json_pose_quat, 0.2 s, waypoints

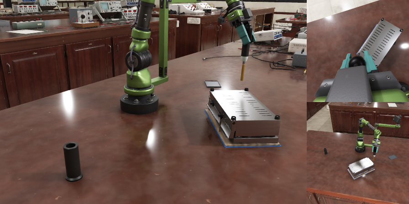R 373 238 305, 51 -6 -86, -9 -100 1, 39. Camera 789 -906 479, -58 74 -35, 79 62 0
{"arm": {"position": [0.373, 0.238, 0.305], "rotation": [0.019, 0.963, -0.043, 0.267], "gripper": 0.039}}

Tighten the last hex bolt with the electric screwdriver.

{"arm": {"position": [0.388, 0.258, 0.300], "rotation": [0.005, 0.963, -0.003, 0.271], "gripper": 0.029}}
